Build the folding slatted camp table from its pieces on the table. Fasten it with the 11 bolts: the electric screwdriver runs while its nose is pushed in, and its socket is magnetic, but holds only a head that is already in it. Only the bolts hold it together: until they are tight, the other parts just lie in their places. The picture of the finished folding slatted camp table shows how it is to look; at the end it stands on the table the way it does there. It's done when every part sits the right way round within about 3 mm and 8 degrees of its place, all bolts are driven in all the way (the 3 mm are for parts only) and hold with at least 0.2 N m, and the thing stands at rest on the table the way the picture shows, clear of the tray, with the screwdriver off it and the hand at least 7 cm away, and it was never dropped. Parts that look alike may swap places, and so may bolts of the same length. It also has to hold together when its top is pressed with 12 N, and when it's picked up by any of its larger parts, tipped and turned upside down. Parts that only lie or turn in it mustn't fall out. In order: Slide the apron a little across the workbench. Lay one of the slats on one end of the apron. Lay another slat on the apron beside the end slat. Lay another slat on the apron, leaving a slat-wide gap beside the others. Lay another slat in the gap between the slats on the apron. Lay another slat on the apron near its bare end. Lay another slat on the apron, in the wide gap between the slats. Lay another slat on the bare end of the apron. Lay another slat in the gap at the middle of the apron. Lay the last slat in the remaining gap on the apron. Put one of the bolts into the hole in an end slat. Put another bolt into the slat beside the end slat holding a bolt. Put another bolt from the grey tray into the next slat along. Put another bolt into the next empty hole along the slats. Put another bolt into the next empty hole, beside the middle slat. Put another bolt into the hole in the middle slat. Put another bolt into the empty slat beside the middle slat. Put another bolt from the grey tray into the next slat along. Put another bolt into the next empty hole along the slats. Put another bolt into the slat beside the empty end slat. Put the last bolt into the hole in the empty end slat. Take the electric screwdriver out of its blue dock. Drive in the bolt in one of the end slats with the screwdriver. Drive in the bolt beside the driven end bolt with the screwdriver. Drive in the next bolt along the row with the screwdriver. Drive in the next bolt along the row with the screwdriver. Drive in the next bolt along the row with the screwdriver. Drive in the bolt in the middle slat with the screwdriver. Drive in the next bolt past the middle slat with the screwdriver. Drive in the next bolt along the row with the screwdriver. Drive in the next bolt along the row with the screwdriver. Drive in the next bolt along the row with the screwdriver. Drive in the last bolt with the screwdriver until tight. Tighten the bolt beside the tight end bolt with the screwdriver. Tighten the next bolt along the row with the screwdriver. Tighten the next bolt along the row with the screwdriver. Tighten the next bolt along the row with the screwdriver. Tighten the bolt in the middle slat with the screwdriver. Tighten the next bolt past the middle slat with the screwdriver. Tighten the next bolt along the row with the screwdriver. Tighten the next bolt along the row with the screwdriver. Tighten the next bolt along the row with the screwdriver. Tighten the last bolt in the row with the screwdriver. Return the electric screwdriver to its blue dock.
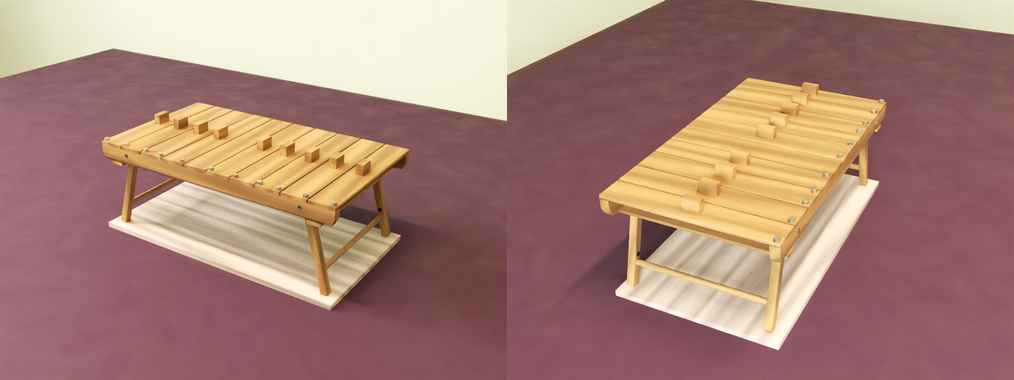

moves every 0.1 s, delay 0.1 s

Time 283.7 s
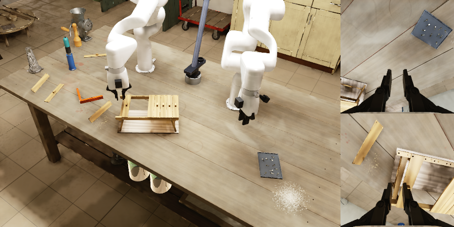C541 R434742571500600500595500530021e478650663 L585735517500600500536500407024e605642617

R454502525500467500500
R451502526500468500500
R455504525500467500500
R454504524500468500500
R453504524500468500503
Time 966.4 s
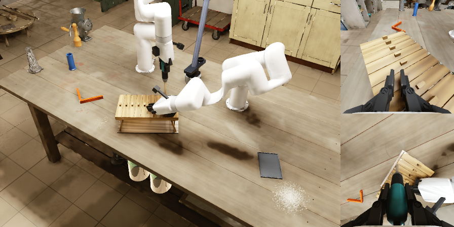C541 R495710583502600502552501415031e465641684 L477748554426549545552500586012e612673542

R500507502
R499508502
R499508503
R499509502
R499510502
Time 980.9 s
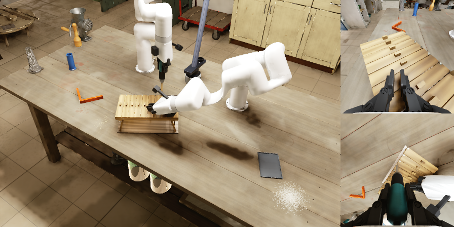C541 R492712584496600500552502415031e465641687 L477748554426549545552500586012e612673542

hold
hold
hold
hold
hold
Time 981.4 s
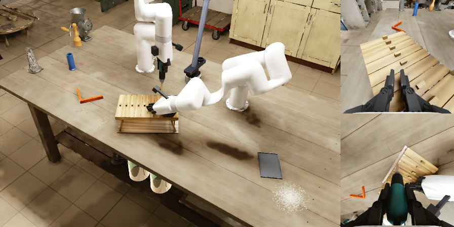C541 R492712584496600500552502415031e465641687 L477748554426549545552500586012e612673542

hold
hold
hold
hold
hold
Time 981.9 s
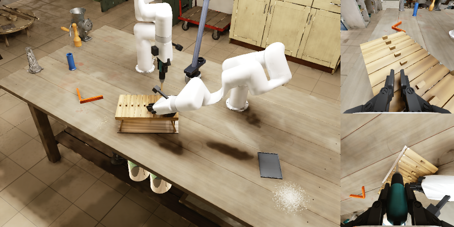C541 R492712584496600500552502415031e465641687 L477748554426549545552500586012e612673542

hold
hold
hold
hold
hold
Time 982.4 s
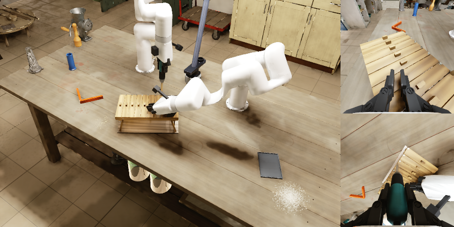C541 R492712584496600500552502415031e465641687 L477748554426549545552500586012e612673542

hold
hold
hold
R499508503
R498505503501500499500
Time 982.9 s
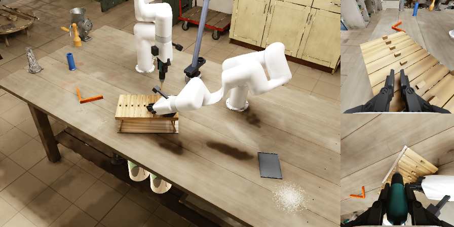C541 R492712584496600500552502415031e465641687 L477748554426549545552500586012e612673542

R497502502500500498500
R496499501500500497500
R497498501
R498496500
R500494500
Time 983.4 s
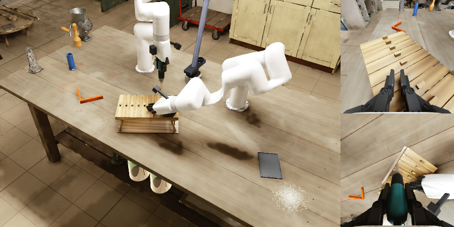C541 R491710585500600499552500415031e465641689 L477748554426549545552500586012e612673542

R499491500
R497489500
R490493500
R484496500
R481499499
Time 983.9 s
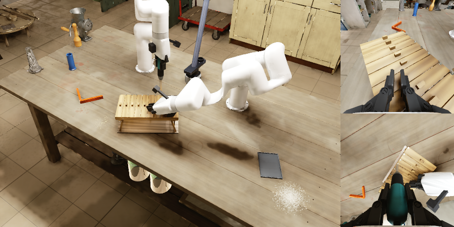C541 R489707585499600500553500415031e464641689 L477748554426549545552500586012e612673542

R485503500500500499500
R491505500
R496505500
R500503500
R500503500
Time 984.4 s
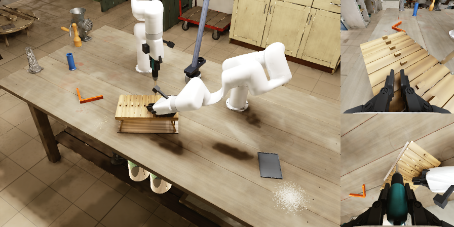C541 R483709585500600500552500415031e464641690 L477748554426549545552500586012e612673542

R500502500
R500503501
R500504502
hold
R501505500501500502500
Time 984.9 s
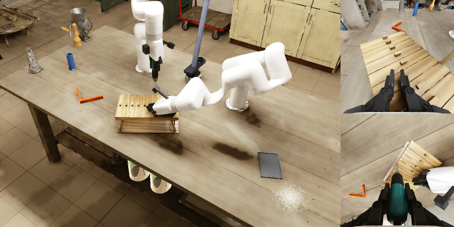C541 R483710585500600499552499415031e464641691 L477748554426549545552500586012e612673542

R503505499502500502500
R504505499502500503500
R503505500
R502506501501500501500
R500507501
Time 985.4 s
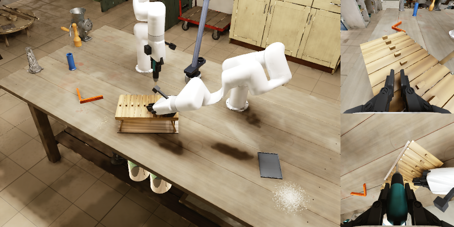C541 R485710584497600501552502415031e464641688 L477748554426549545552500586012e612673542

R500508502
R500507502
R500507502
R500508502
R500509503
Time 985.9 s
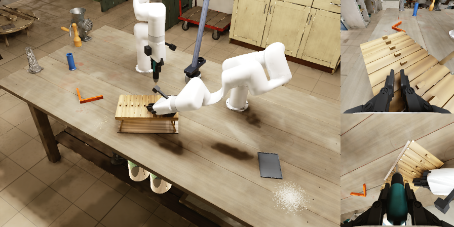C541 R485711584497600500552502415031e464641689 L477748554426549545552500586012e612673542

R500509503
hold
hold
hold
hold
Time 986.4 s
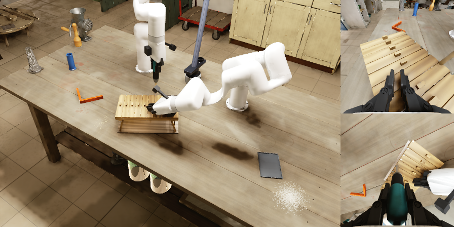C541 R485712584497600500552502415031e464641689 L477748554426549545552500586012e612673542

hold
hold
hold
hold
hold
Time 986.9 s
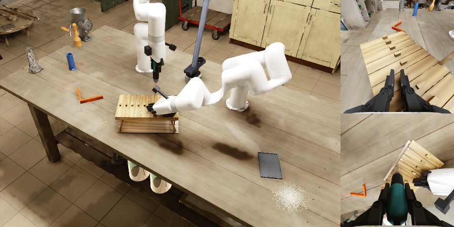C541 R485712584497600500552502415031e464641689 L477748554426549545552500586012e612673542

hold
hold
hold
hold
hold
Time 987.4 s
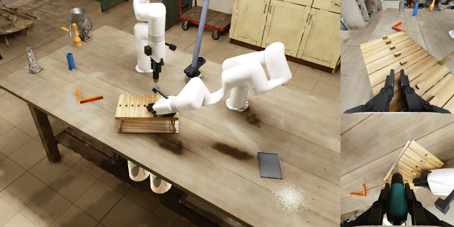C541 R485712584497600500552502415031e464641689 L477748554426549545552500586012e612673542

hold
hold
hold
hold
hold
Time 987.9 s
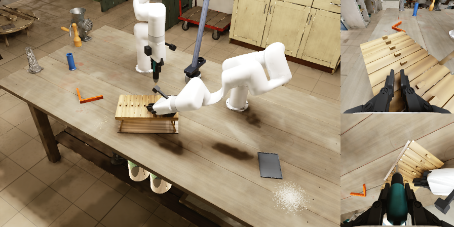C541 R485712584497600500552502415031e464641689 L477748554426549545552500586012e612673542

hold
hold
hold
hold
hold
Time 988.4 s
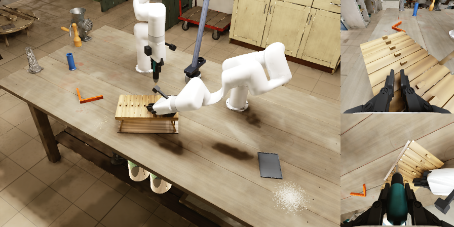C541 R485712584497600500552502415031e464641689 L477748554426549545552500586012e612673542

hold
hold
hold
hold
hold
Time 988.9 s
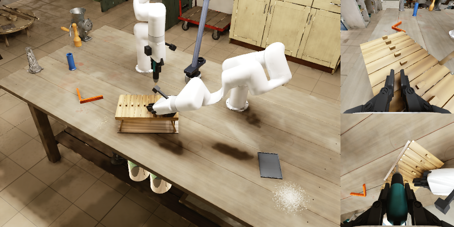C541 R485712584497600500552502415031e464641689 L477748554426549545552500586012e612673542

hold
hold
hold
hold
R499507502
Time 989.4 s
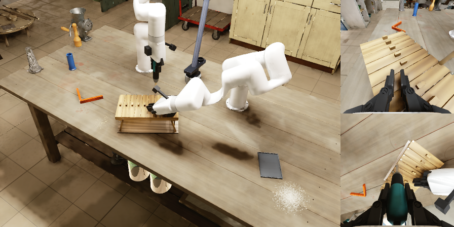C541 R485712584497600500552502415031e464641689 L477748554426549545552500586012e612673542

R498504502501500499500
R496501502500500498500
R496498502500500497500
R497497501
R499496500
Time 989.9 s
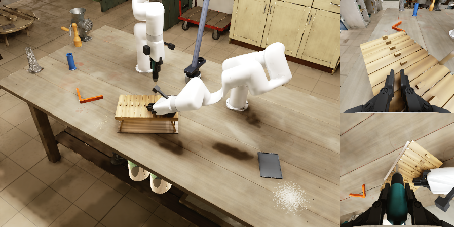C541 R483711585500600499552500415031e464641690 L477748554426549545552500586012e612673542

R500493500
R499490500
R494490500
R484495500
R477497500
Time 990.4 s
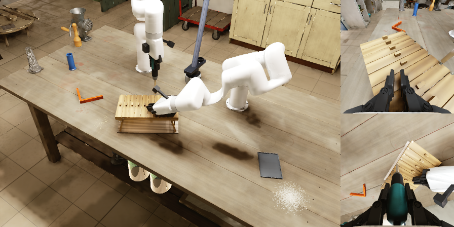C541 R482708585500600500553500415031e464641690 L477748554426549545552500586012e612673542

R475500500
R483503500
R490505499
R498505500
R501504501
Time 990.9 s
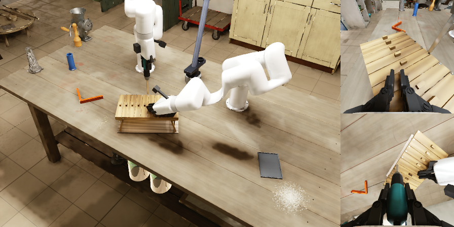C541 R473709585500600500552500415031e463641691 L477748554426549545552500586012e612673542

R500502500
R500503500
R500503501
R500504501
R499505501
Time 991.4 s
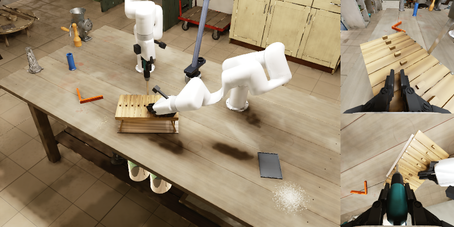C541 R473710585500600500552500415031e463641692 L477748554426549545552500586012e612673542

R498505499502500499500
R497505498503500498500
R497505497503500498500
R498506499502500499500
R499507500
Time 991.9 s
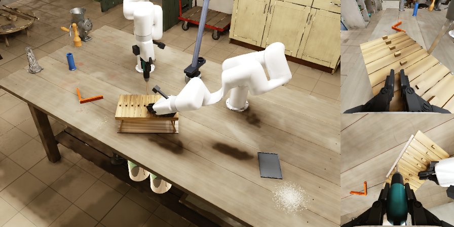C541 R472710584502600502553501415031e463641689 L477748554426549545552500586012e612673542

R499508501
R499508502
R500508502
R500508502
R499510502
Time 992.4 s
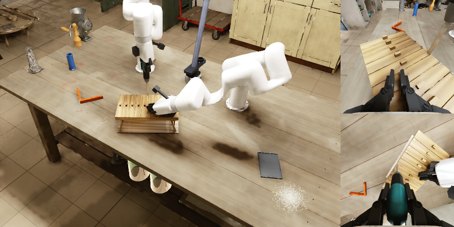C541 R472711584502600502552501415031e463641689 L477748554426549545552500586012e612673542

R499509502
R499510503
hold
hold
hold
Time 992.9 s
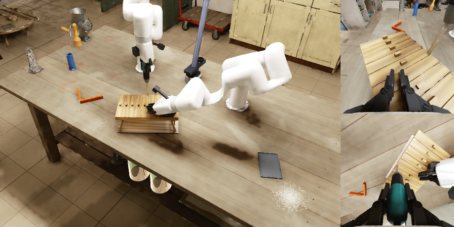C541 R472711584502600502552500415031e463641689 L477748554426549545552500586012e612673542

hold
hold
hold
hold
hold
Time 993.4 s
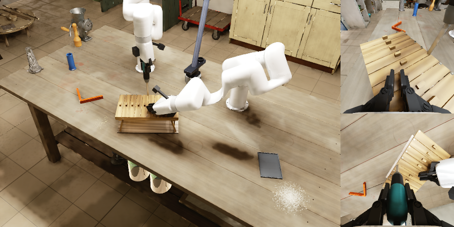C541 R472711584502600502552500415031e463641689 L477748554426549545552500586012e612673542

hold
hold
hold
hold
hold
